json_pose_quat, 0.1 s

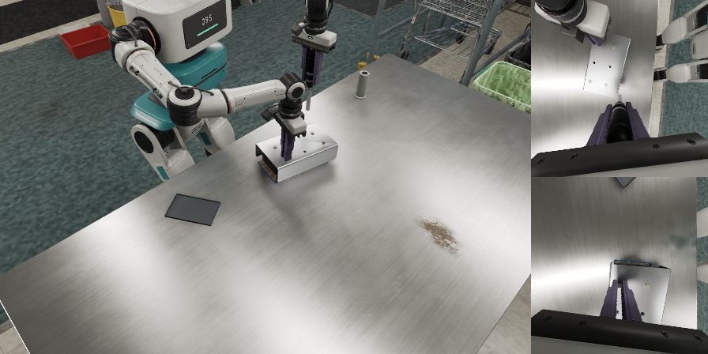R 503 -75 849, -2 0 -100, -88 48 2, 9. L 458 132 1010, 1 0 -100, -100 5 -1, 30. Base. Camera 1008 -952 1745, -39 59 -70, 83 56 1
{"right": {"position": [0.503, -0.075, 0.849], "rotation": [0.007, 0.510, -0.860, -0.007], "gripper": 0.009}, "left": {"position": [0.458, 0.132, 1.010], "rotation": [0.003, -0.689, 0.724, -0.003], "gripper": 0.030}, "base": [0.000, 0.000, 0.000]}

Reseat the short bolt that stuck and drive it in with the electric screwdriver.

{"right": {"position": [0.503, -0.076, 0.827], "rotation": [0.012, 0.510, -0.860, -0.009], "gripper": 0.000}, "left": {"position": [0.461, 0.131, 1.009], "rotation": [0.001, -0.689, 0.724, -0.001], "gripper": 0.014}}
